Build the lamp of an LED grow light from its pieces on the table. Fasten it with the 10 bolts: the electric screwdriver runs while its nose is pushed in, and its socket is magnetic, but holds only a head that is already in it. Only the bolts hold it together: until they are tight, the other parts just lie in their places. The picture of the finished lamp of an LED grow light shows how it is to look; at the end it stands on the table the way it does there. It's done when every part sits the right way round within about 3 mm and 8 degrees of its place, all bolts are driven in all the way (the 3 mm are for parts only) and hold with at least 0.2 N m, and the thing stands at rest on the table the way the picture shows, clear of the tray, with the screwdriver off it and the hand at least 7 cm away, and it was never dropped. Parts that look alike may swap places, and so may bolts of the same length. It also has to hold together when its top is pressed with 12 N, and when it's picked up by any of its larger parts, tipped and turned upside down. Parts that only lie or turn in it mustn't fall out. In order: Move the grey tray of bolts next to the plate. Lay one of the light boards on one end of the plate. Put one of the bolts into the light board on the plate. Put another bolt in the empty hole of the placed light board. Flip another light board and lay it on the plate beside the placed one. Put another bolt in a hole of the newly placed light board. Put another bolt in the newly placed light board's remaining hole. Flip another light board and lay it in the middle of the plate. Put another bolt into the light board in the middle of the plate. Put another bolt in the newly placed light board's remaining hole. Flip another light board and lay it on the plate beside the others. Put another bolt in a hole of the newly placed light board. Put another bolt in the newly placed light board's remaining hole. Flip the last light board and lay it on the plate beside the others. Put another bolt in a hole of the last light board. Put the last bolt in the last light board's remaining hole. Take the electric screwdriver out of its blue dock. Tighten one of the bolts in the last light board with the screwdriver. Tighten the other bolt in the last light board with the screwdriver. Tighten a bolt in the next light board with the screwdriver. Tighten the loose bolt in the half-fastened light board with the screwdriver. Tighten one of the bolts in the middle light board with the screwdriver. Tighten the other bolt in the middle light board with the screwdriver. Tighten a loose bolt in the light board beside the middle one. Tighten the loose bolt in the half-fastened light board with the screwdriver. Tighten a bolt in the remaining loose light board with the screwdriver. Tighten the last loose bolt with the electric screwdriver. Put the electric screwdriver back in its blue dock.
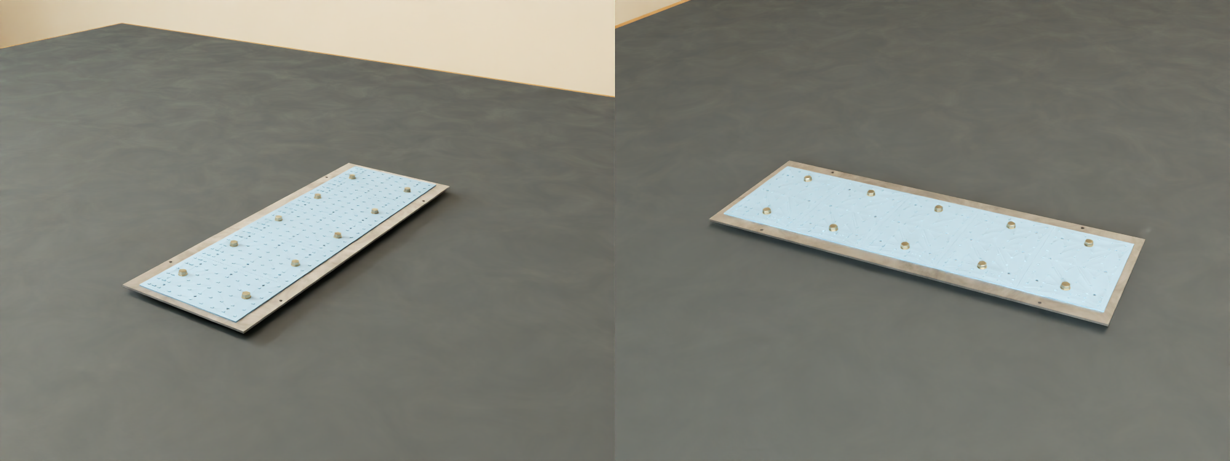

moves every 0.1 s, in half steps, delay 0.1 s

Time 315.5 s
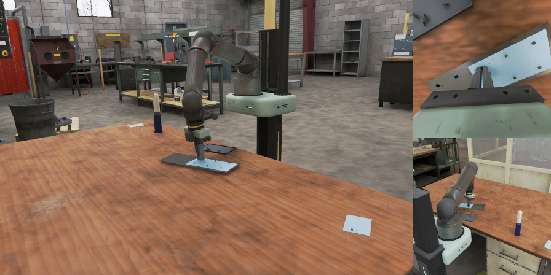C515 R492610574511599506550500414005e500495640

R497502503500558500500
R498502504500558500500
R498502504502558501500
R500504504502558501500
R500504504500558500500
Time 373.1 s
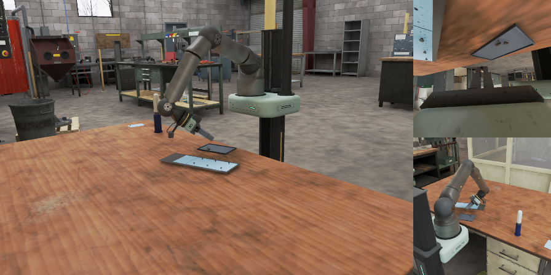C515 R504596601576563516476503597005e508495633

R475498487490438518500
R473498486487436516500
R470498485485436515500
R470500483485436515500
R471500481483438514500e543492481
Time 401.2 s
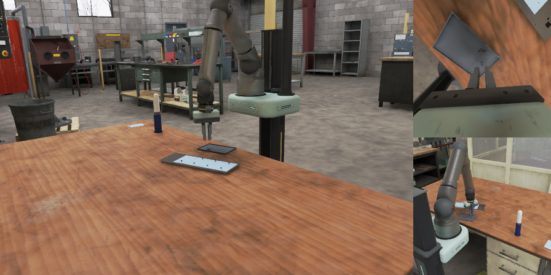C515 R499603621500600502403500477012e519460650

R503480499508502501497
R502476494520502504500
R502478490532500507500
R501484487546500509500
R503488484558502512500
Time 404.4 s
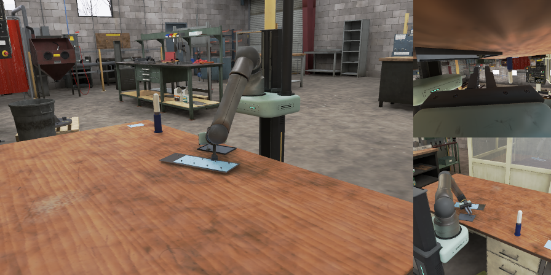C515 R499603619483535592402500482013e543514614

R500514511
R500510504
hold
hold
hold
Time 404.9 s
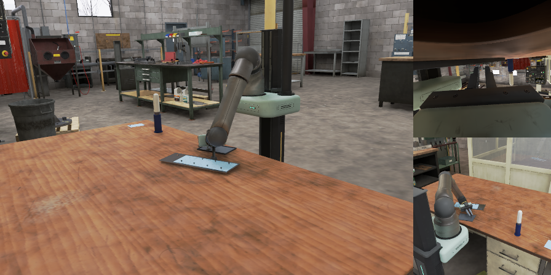C515 R499606621483536592402500482013e543515614

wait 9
R502504501500498500500
R502508501
R502512501500498500500
R499510502
R500506500
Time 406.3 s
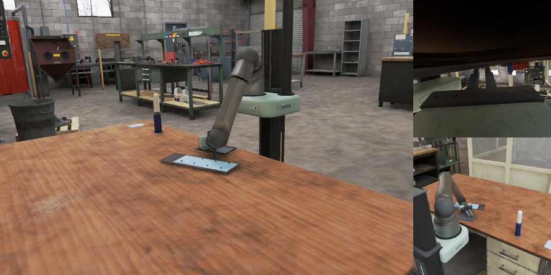C515 R499608621482536592402500481013e543517614

R498504499
hold
hold
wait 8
R500500500500500500497
hold
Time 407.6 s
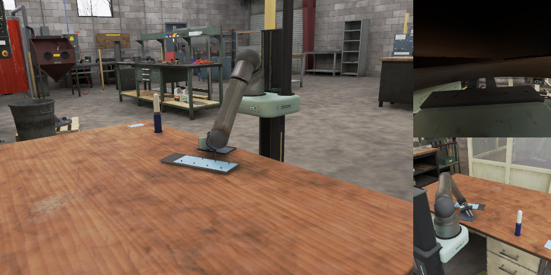C515 R499608621482536592402500481012e543517614

R500500500500500500497
hold
R500500500500500500497
hold
hold
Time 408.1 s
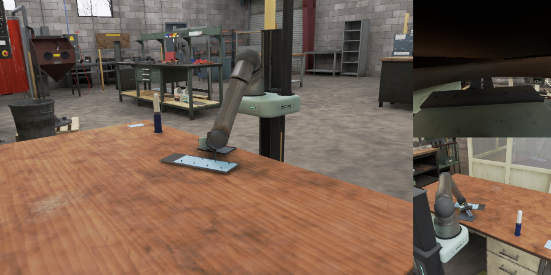C515 R499608621482536592402500481004e543517614

R500500500500500500508
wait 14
R500500500500500500504
R500498500
R503492499
R501484498
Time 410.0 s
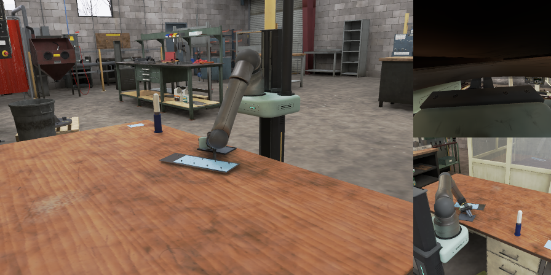C515 R499608621482536592402500481005e543516614

R499474497500498500500
R498464495501494498500
R494460493501486498500
R484462487498472499500e538458503
R478470480494458498500
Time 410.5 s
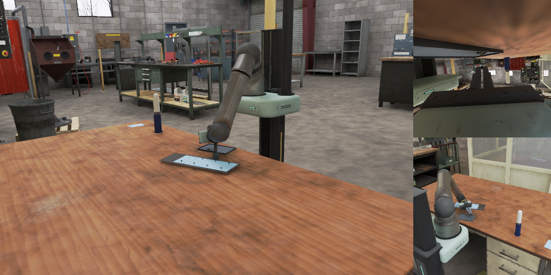C515 R498599620475536590404501472005e548507615

R474480469493446495500
R468488462492440494500
R467492455487438490500
R467492451484440482500
R467494449479446473500
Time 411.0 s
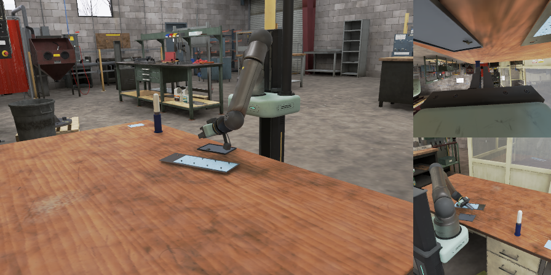C515 R489595609436547561431502427005e558493618

R470498448477450466500
R475502448477454457500
R478508449479460452500
R480510455482466446500
R483512458483470443500
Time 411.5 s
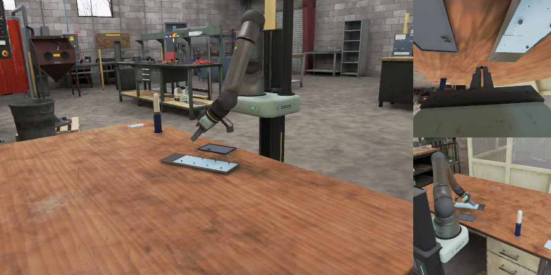C515 R482596595443580521470504405005e541474629

R486510461486472442500
R489510465488474441500
R490510467492478442500
R492514473493482449500
R495518481493486460500
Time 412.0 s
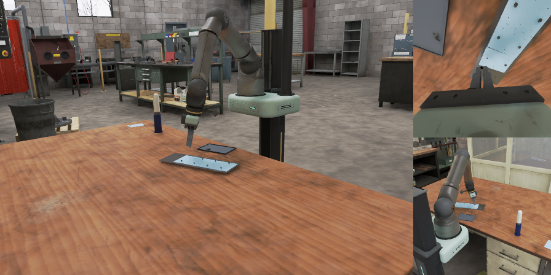C515 R479599585490599503497503400005e504478645

R498522488497492472500
R500526496499496487500
R501524498500500496500
R500516500
R499512502
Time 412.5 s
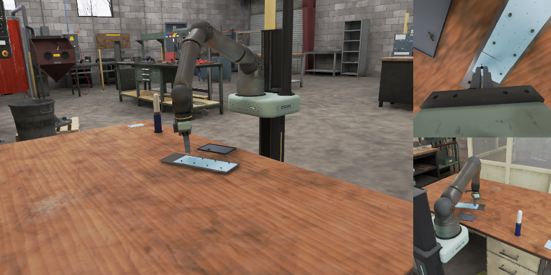C515 R479605583507600500502500400005e496486647

hold
hold
R500500500
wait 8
R500502500
R499504502
R499506502
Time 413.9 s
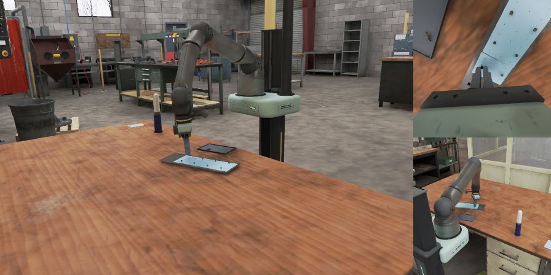C515 R479607583507600501502500400005e496487647

R499506502
R500504500
R500502500
R500504500
R503504499
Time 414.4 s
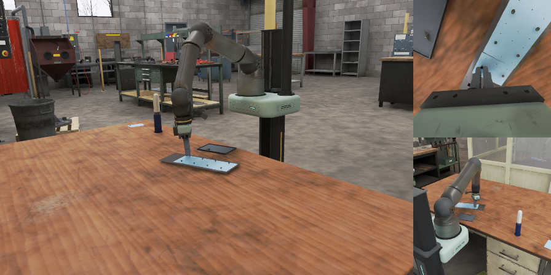C515 R479608583507600501502500400005e495488646

R503504497
R503504497
hold
hold
hold
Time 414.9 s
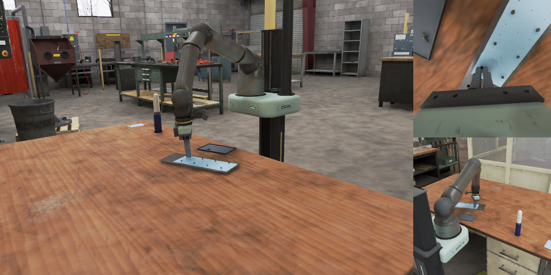C515 R479609583507600501502500400005e496488646

hold
hold
hold
hold
hold
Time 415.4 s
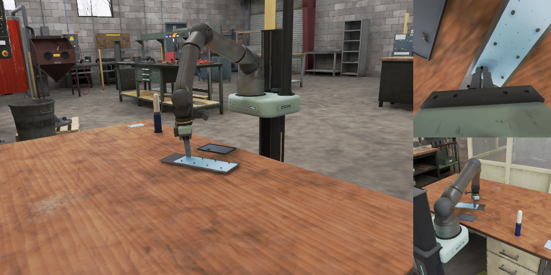C515 R479609583507600501502500400005e496488646

hold
hold
R500504500
R500506500
R500506500
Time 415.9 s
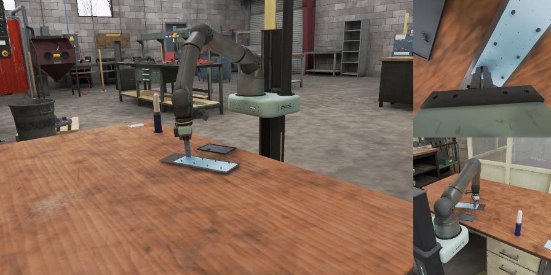C515 R479609583507600501502500400005e496489646

R500506500500498500500
R501504498500486500500
R502504496500474500500
R502504496500458500500
R501504498500446500500
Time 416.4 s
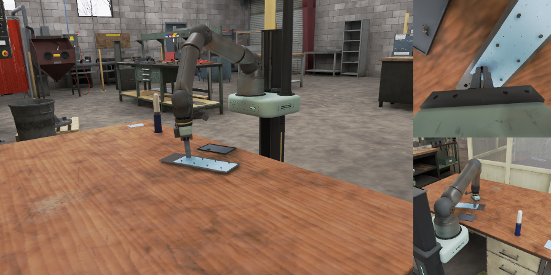C515 R479609582506600502522501402005e495490646

R501504498500442500500
R500504496500444500500
R500504496500454500500
R500504496498468499500
R501504498498492499500
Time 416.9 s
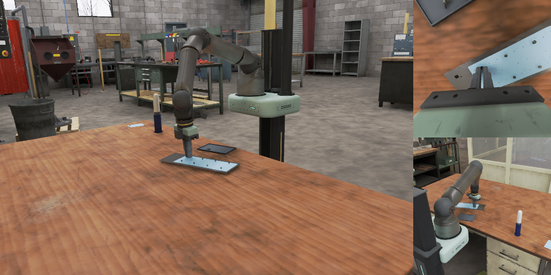C515 R480610581505600505562501422005e492493646

R500504500500518500500
R499504502500536500500
R498504504500548500500
R498504504500554500500
R499504502500554500500
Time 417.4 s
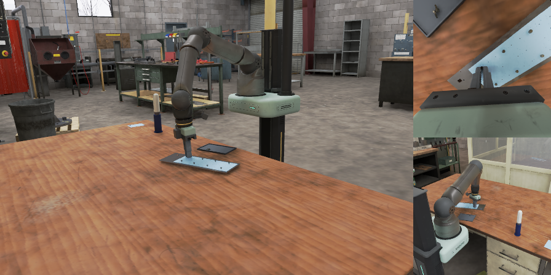C515 R479610582507600503532500405005e493491646

R501504503500552500500
R503504503500554500500
R503504503500554500500
R504502506500552500500
R502502505500554500500
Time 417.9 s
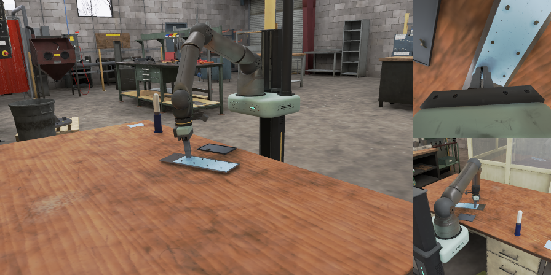C515 R479610583506600499482500402005e496488646

R502502505501554498500
R501502503501554498500e518490488
R501502503501552498500
R504502502502540501500
R502504501500528500500
